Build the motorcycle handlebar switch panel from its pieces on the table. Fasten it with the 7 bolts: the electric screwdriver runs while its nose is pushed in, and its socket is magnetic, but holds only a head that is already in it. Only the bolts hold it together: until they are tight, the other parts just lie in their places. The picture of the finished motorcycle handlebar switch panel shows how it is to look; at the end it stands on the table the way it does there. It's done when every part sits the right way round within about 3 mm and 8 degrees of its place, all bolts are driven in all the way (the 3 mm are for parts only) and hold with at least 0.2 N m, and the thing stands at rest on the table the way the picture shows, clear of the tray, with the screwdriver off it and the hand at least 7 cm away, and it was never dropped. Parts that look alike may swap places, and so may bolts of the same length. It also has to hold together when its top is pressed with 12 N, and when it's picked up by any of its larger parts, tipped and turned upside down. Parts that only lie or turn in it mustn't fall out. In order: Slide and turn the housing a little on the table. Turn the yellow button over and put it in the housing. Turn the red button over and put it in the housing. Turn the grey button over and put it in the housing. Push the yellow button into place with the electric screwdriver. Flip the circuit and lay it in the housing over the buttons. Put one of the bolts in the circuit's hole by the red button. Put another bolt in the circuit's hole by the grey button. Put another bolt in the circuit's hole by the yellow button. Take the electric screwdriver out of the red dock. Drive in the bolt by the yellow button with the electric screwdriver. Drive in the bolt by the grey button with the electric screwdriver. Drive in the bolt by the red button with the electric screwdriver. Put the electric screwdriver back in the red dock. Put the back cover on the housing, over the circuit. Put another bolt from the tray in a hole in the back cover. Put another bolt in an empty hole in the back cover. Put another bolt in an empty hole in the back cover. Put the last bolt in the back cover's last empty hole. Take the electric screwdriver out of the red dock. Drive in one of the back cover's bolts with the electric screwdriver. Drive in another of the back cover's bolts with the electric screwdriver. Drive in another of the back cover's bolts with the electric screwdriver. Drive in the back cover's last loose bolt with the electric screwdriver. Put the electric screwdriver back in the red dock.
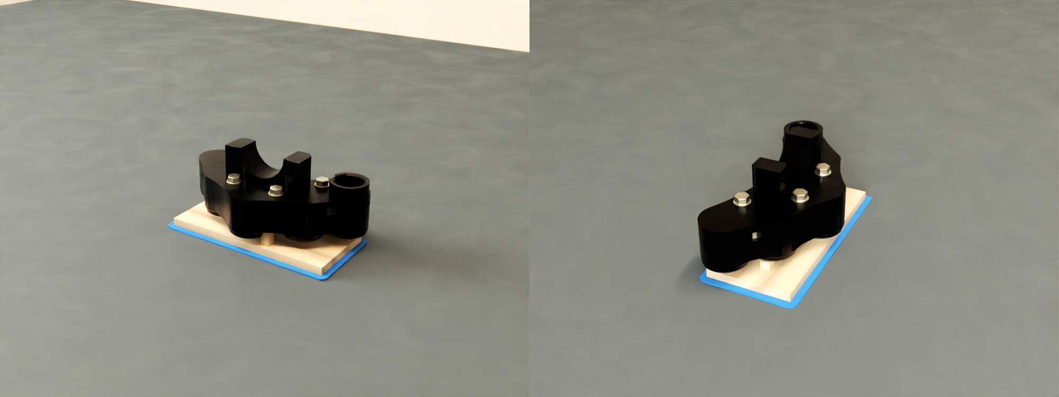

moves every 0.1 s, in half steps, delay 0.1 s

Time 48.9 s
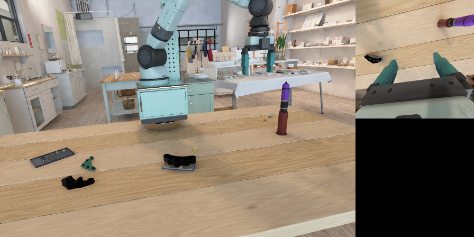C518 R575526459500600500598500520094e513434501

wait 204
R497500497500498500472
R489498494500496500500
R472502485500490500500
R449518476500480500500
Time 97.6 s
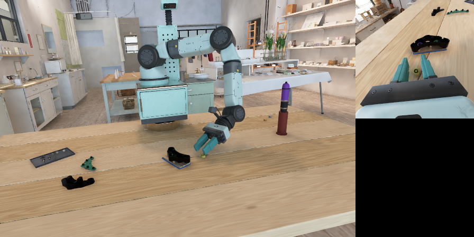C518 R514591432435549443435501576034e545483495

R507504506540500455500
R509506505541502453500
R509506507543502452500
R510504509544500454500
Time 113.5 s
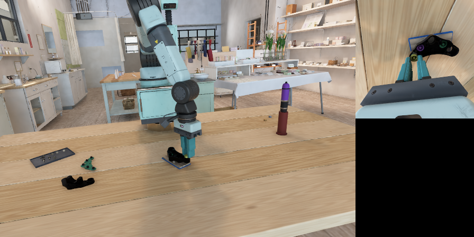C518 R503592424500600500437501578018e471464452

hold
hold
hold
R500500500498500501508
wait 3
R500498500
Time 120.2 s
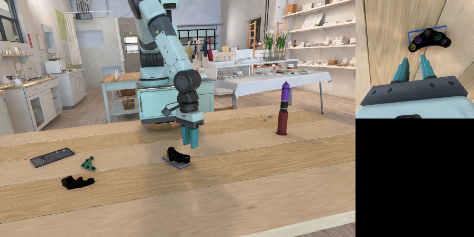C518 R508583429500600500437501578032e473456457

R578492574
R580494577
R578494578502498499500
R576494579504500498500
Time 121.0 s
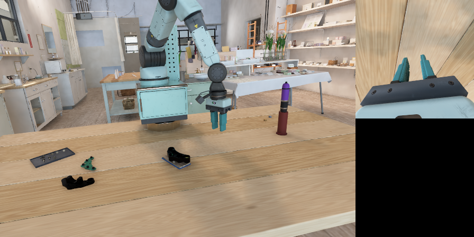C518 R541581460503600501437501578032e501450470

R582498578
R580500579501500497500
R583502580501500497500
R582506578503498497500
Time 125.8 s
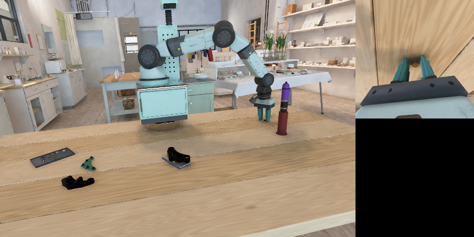C518 R615600532510599508436500577031e552484512

hold
R500500500500500500497
hold
R500500500500500500497
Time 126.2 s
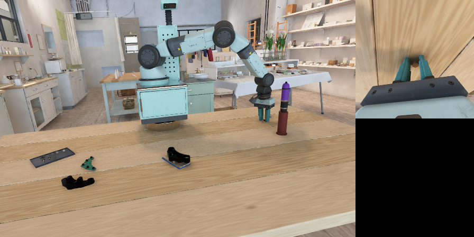C518 R615600532510599508436500577026e552485512

hold
R500500500500500500497
hold
R500500500500500500497
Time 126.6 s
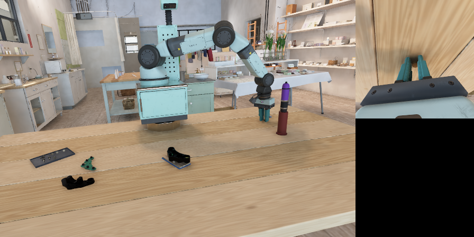C518 R615600532510599508436500577020e552485512

hold
R500500500500500500497
hold
R500500500500500500497
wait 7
R500498500
R497488499498500501500
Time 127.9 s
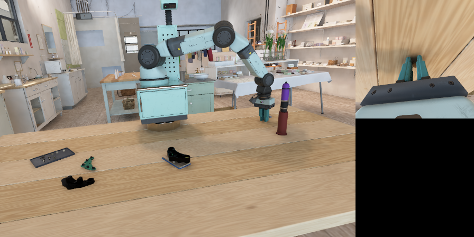C518 R615600532510599508436500577016e552484512

R494476496497498503500
R477468481488498514500
R453468459478498526500
R429472443468498537500e498480522
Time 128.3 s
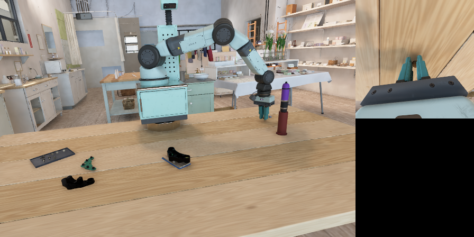C518 R611595530503600502436501577016e551479514

R412478428459496547500
R407484422454496551500
R410490423453496550500
R409494421453496550500
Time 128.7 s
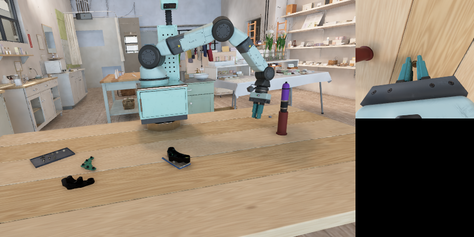C518 R593591515472593475434500575016e552480520

R405496418454496551500
R409496421453496550500
R414496428455496547500
R426498437460496540500
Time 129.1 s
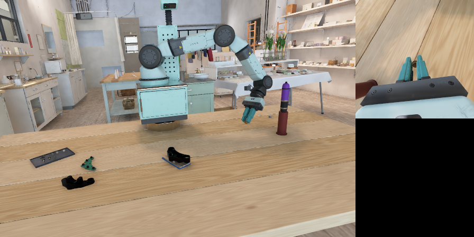C518 R574590500445565448432501573016e555489526

R437502446465496536500
R451508460473498529500
R461516469479498522500
R474518480488500512500
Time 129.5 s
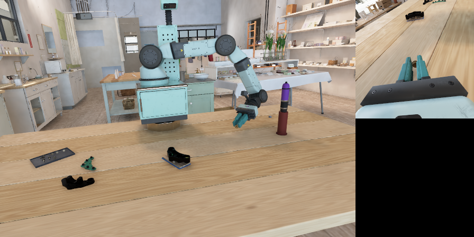C518 R562591489434537435430500572016e557501529

R490518491495500504500
R497512497
hold
hold
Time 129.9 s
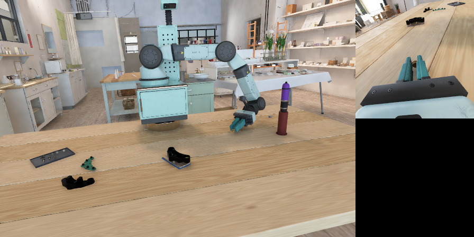C518 R560594487432533434430500572016e557504529

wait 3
R500504500
R500508500498500501500
R499510498
R499508498
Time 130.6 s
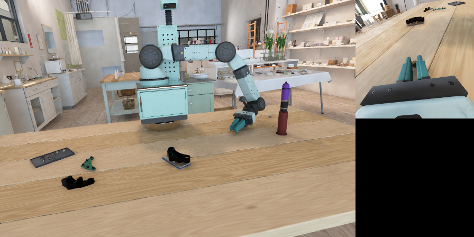C518 R559595487432532434430501572016e557506529

R499506498
hold
hold
hold
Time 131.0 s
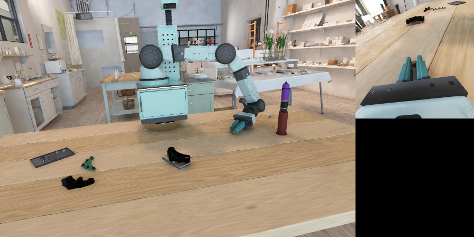C518 R559596487432532434430501572016e557507529

hold
hold
R500500500500500500518
hold
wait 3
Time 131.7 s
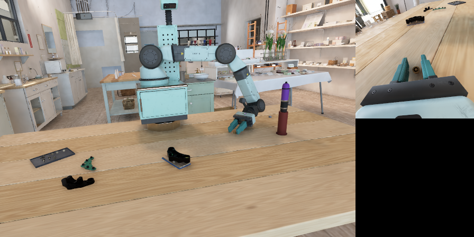C518 R559596487432532434430501572034e557507529

hold
R500496500
R499486503503500497500
R501480502510500492500
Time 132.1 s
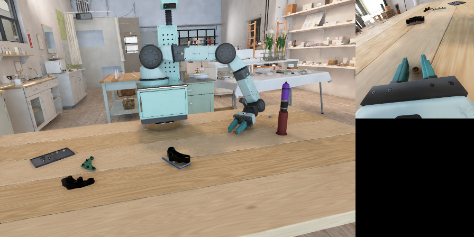C518 R559595487433533434430501572034e557505529

R503480503521500478500
R504488505534500467500
R507492506541500459500
R507500506543500456500
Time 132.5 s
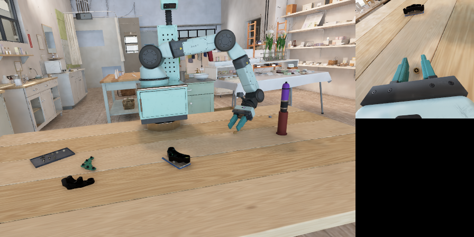C518 R560592488445563445430501571034e554485522

R508504508543500456500
R508504510544500456500
R509502511546500455500
R509500511543500458500
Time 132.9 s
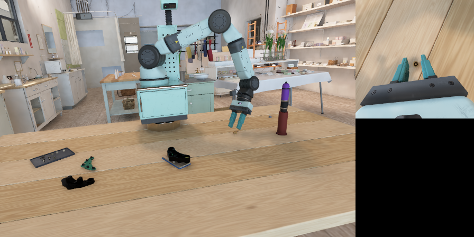C518 R562593490467588466430501571034e545467509

R510498509542500461500
R510498509539500462500
R508498508533502469500
R507498506525500477500
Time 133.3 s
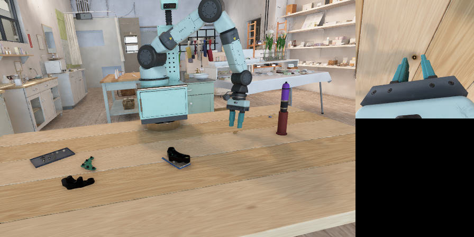C518 R564592492492599491430501572034e534459494

R505500502517500484500
R503500501509500490500
R501500502
hold
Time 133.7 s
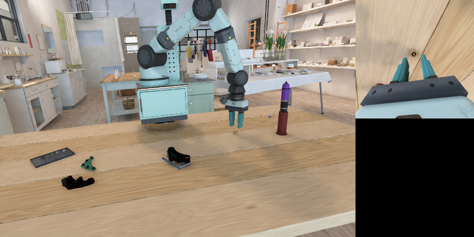C518 R564592493500600499430501572034e530459489

hold
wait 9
R502506499
R502512499
R503518501
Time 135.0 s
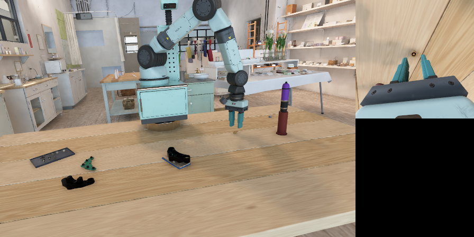C518 R565593492500600499430501572034e531460489

R503522501
R503522501
R502518499
R500514500
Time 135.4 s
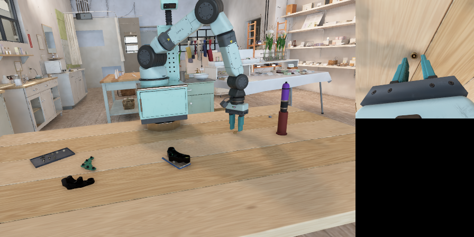C518 R565597493500600499430501572034e533463489

R500510500
R500504500
hold
hold
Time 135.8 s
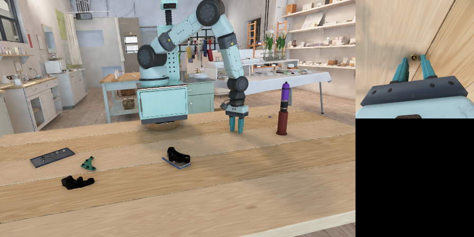C518 R565599493500600499430501572034e534464489

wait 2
R500500500500500500497
R500500500500500500496
R500500500500500500508
R500500500500500500497
hold
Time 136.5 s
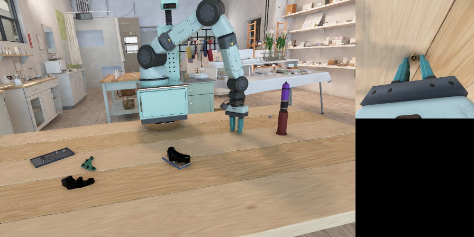C518 R565599493500600499430501572031e534464489

hold
R500500500500500500497
hold
R500500500500500500497
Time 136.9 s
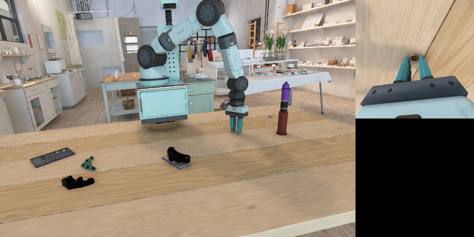C518 R565599493500600499430501572020e534464489

hold
R500500500500500500497
hold
R500500500500500500497
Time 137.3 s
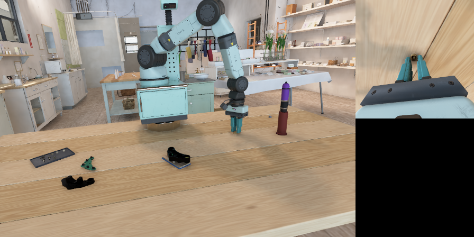C518 R565599493500600499430501572018e534464489

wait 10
R497492499
R495478498
R479466487
R455460469
R431462453
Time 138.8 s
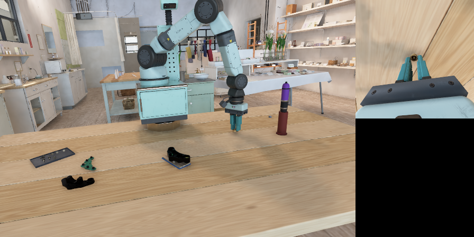C518 R562594491500600499430501572018e529458488

R416468444
R413476443
R413480443
R411484442
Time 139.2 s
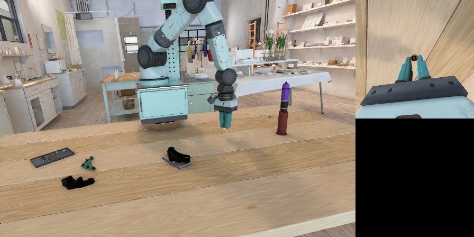C518 R543587478500600499430501572018e517451481

R411486442
R411490442
R411492442
R408494441
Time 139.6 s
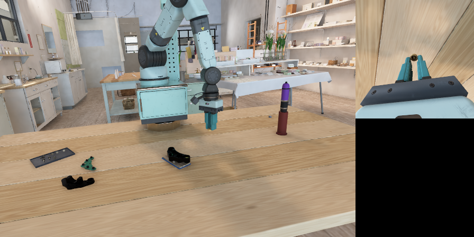C518 R526585468500600499430501572018e502447473

R412496439
R410498440
R410502440
R419504445
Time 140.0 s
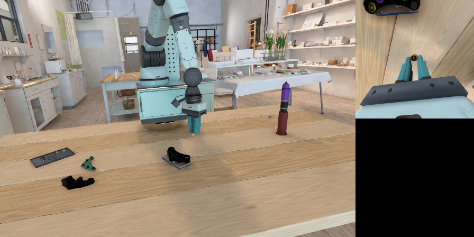C518 R507584456500600499430501572018e485447466

R421506446
R434510456
R444514465
R464516476
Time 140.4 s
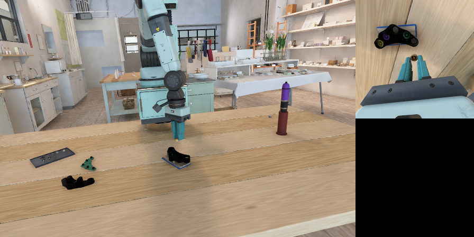C518 R492586446500600499430501572018e470450461

R484516487
R497512497
hold
hold
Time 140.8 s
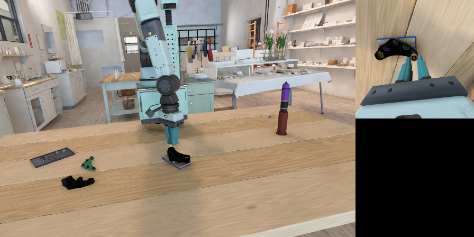C518 R488589444500600499430500572018e469452459

hold
hold
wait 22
R502504499
R501508497502500499500
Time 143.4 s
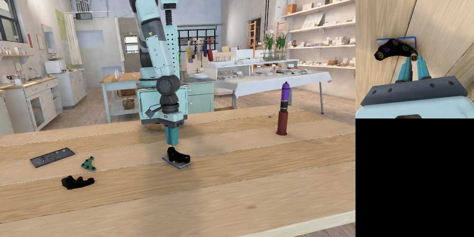C518 R489589443500600499430501572018e469452459

R501512497
R499514498
R500512500
R500508500
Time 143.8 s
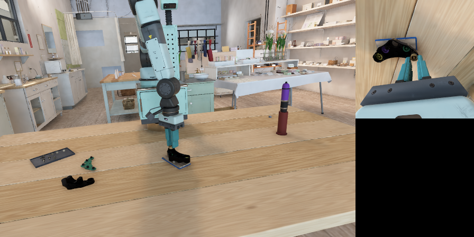C518 R489591443500600500430500572018e469454457

hold
hold
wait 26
R500500500500498500500
R499500498500494500500
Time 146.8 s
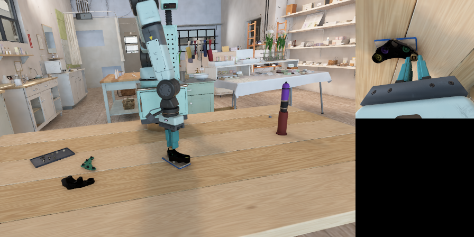C518 R489592443500600500430500571018e470455457

R499500498500494500500
hold
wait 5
R501500502
hold
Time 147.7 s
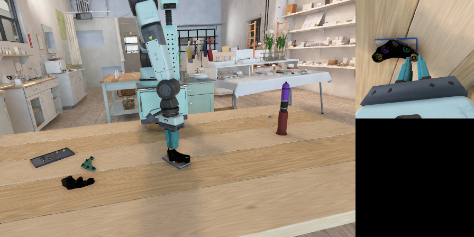C518 R489592443500600500428500570018e469455457

hold
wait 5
R500500500500500500508
hold
hold
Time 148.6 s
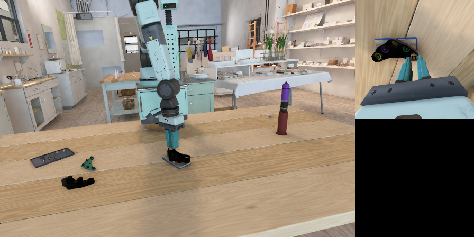C518 R489592443500600500428500570025e470455457

hold
R500498500
R500492500
R500486500
